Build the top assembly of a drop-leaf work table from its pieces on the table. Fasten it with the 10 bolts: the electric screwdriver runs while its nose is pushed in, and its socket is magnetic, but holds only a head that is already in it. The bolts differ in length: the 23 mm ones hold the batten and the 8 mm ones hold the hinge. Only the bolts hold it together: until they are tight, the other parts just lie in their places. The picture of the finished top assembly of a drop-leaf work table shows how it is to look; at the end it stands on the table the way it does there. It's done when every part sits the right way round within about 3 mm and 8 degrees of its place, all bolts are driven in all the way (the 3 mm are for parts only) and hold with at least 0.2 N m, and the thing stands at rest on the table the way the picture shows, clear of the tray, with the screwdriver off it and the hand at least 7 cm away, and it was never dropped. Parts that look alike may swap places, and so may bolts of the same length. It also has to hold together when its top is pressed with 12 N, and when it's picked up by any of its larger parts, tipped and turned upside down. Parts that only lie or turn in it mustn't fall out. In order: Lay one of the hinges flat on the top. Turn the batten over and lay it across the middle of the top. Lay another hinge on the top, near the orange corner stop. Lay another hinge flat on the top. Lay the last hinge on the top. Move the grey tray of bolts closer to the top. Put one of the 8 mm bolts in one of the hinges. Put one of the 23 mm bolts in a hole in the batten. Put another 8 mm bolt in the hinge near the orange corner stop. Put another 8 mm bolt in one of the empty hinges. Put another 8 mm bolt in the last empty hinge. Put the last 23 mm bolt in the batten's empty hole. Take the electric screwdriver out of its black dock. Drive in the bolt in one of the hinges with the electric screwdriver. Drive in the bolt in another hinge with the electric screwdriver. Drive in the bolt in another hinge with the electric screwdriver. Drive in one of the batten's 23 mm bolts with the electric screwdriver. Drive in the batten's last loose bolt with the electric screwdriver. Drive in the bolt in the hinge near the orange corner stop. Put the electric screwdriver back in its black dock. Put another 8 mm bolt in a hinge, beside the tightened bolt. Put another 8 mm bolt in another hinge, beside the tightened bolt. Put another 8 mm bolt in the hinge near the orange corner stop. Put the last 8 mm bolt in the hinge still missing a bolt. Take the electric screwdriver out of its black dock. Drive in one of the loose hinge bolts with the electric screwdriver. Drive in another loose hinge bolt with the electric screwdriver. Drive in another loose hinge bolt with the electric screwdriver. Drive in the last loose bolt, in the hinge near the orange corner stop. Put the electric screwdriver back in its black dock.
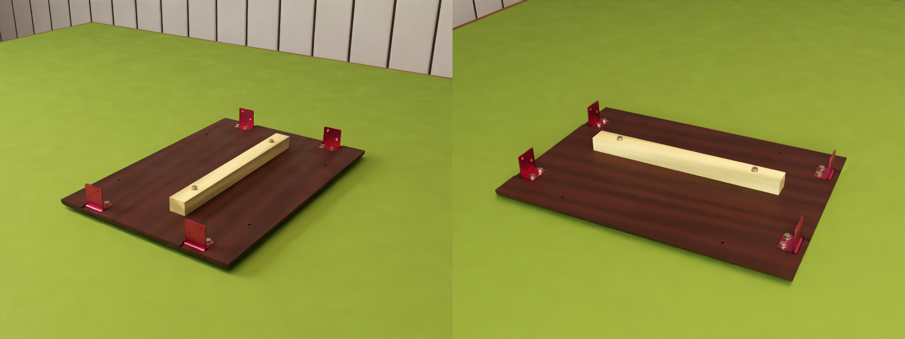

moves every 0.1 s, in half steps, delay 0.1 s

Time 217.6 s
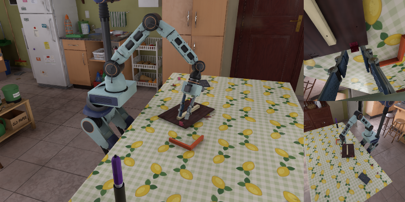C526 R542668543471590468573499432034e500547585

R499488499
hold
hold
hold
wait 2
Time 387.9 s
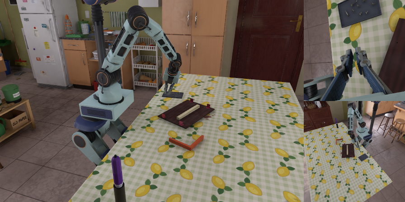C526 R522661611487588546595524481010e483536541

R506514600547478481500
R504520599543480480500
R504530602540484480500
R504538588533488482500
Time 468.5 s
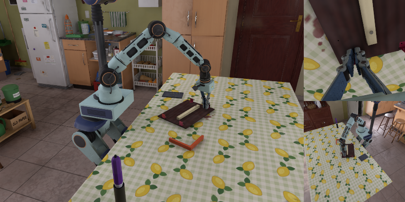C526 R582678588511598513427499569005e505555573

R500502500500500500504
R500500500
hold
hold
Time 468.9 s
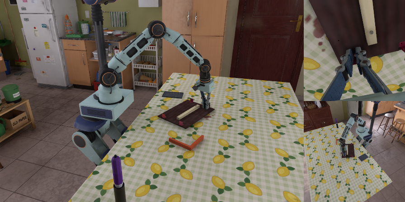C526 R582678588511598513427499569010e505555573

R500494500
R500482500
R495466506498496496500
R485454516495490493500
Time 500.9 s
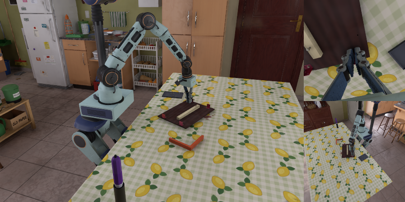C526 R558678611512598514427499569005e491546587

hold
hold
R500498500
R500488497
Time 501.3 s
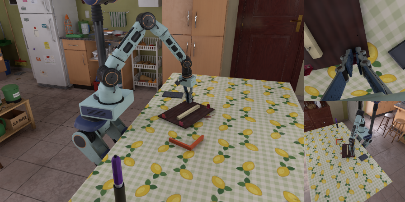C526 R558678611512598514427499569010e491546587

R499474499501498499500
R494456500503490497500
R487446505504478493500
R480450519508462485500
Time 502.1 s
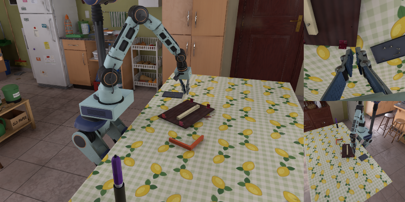C526 R552664616519594527407508537010e481535575

R471492538499446466500
R471494538496448463500
R471496538490448461500
R472498537485452460500
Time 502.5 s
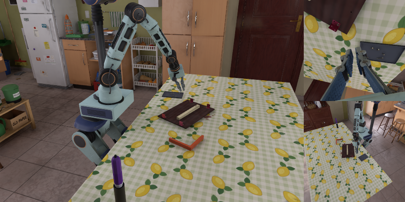C526 R547662624528589536404529503010e479533567

R471500538481454458500
R475502534477458460500
R475502534474462463500
R476504532472466466500
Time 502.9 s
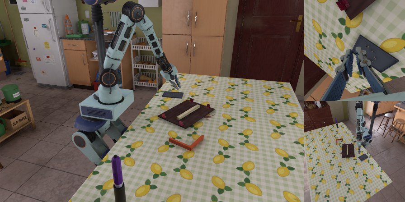C526 R540661632543582537427556461010e475532571

R479504529469468466500
R479506529466468466500e461508570
R479508532463468463500
R479510532460470464500
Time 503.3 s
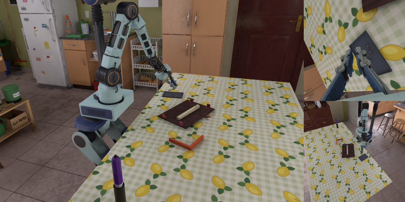C526 R536662639555577531456559432010e466532586

R475510534456470465500
R477512534456472468500
R476518535455472467500
R476526535453472468500
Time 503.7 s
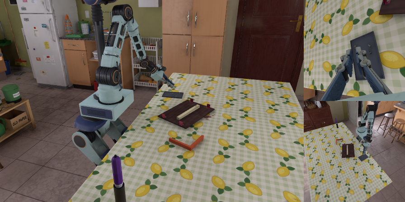C526 R531664646568570521487540409010e457537603

R476530532453474471500
R483534522459480476500
R488536513468484482500
R495530506484492491500
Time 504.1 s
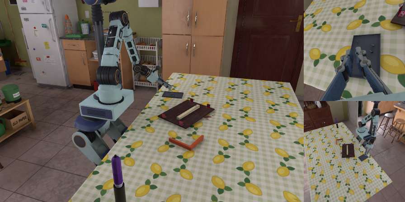C526 R527669652578561514509511401010e449547619

R499522501497498497500
R500512500
hold
hold
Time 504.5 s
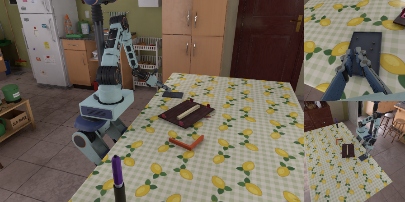C526 R526675653581557511514500401010e448553625

hold
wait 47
R500502500
R500506500
R500512500
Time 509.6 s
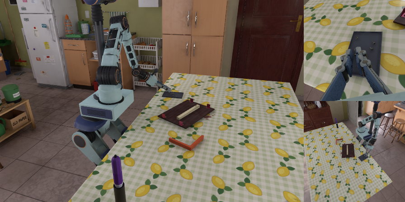C526 R526676654581557512514500401010e448552624

R499512501
R499512501
R500512500
R501510501
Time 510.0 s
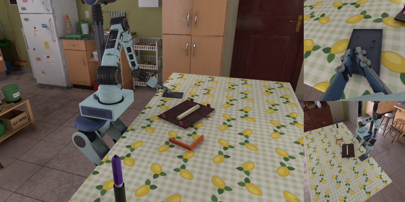C526 R526678654581557512514500401010e449554626

R504506501
R507502501
R507500501
R507500501
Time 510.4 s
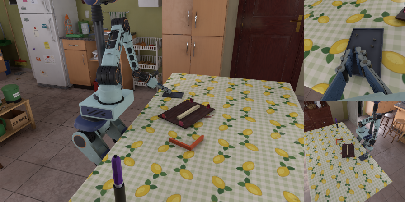C526 R527679654581557512514500401010e450556627

R507500501
R507500501
R506500500
R506500500
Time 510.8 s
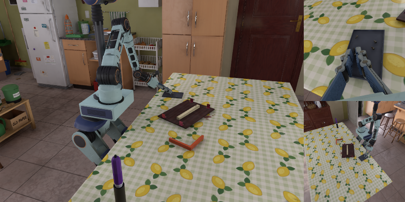C526 R528679654581557512514500401010e450556627

R507500501
R506502503
hold
R500500500
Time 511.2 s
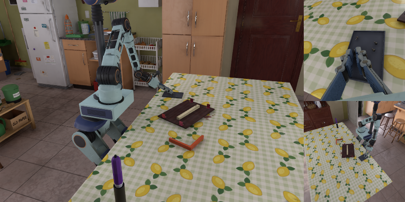C526 R529680655581557512514500401010e451556627

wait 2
Re552494482
hold
R504500498500500500490
R497500503
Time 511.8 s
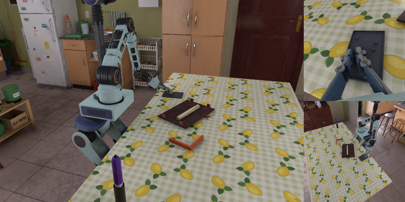C526 R530680654581557511514500401010e458556625

hold
hold
hold
hold
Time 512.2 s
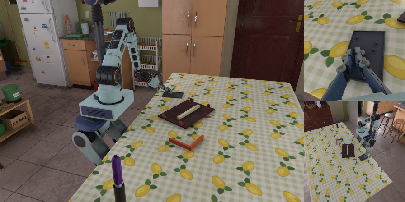C526 R529680655581557512514500401006e458556625

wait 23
R500498500
R500490500
R500478497501500501500
R502460483505502507500
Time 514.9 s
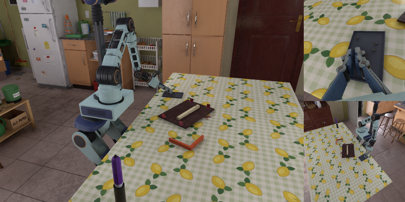C526 R529679655581557512515500401006e457555624

R506448467509502514500
R509446443515504522500
R512448422518508530500
R512458410520510535500
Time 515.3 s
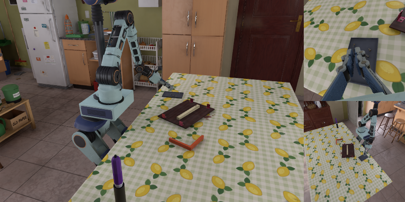C526 R530669647575564515512508401006e458542610

R513468406520510537500
R514476407520512540500
R516480412519514542500
R513484412516516542500
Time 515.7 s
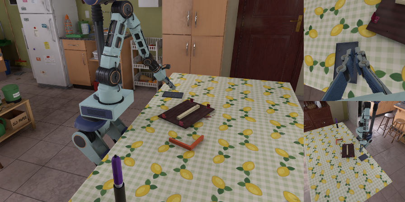C526 R532662630560578521502524403006e460529584

R512488410515518543500
R515490413513518545500e516496455
R516494414513518545500
R517496410509518546500
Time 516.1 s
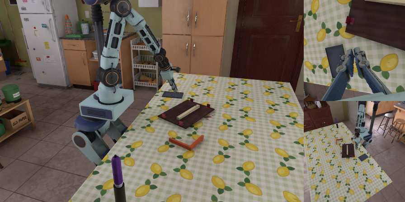C526 R535657609532591527478535409006e461526570

R514498410508518548500
R514500410503520547500
R516504409502520545500
R517508407501518544500
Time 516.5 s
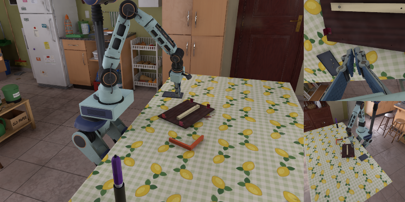C526 R538657589503595531454529416006e472530566

R517512404499518543500
R514518405496516540500e590558490
R513526409494514536500
R511540432494510527500
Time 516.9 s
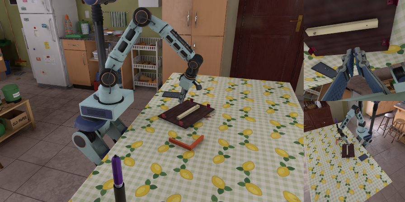C526 R541658570480592532438514423006e491540564

R506548454497506519500
R502542477498502509500
R500526494
R500514500
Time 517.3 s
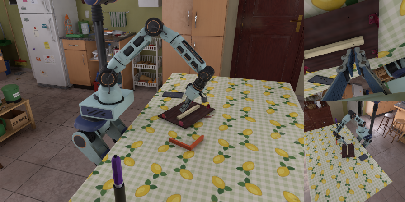C526 R543667557465588532432499427006e503551560

hold
hold
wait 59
R500502500
R499506499
